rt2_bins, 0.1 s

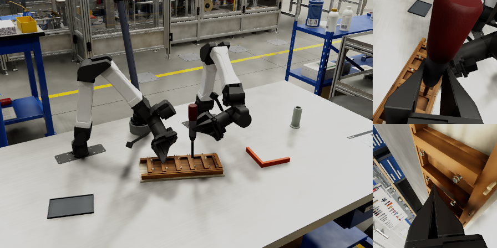R 326 -61 44, 82 6 -57, -58 12 -81, 0. L 348 60 173, -13 -91 -38, -99 15 -1, 29. Camera 1417 -640 873, -75 47 -48, 52 85 2

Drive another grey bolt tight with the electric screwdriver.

0 128 128 128 128 128 128 255 128 128 128 127 128 128 190
